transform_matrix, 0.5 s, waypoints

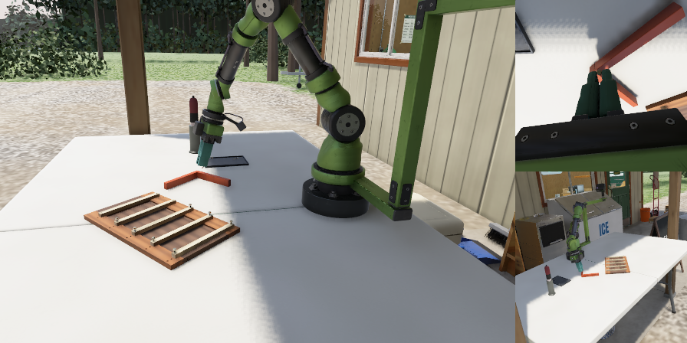R 317 -251 53, 26 1 -96, -17 98 -3, 6. Camera 393 787 382, -22 -92 -33, -97 22 2
matrix: -0.949 -0.174 0.264 0.317 -0.176 0.984 0.013 -0.251 -0.262 -0.034 -0.964 0.053; gripper: 0.006

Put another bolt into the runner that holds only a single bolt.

matrix: -0.601 -0.799 -0.015 0.359 -0.796 0.601 -0.073 -0.158 0.067 -0.032 -0.997 0.053; gripper: 0.000
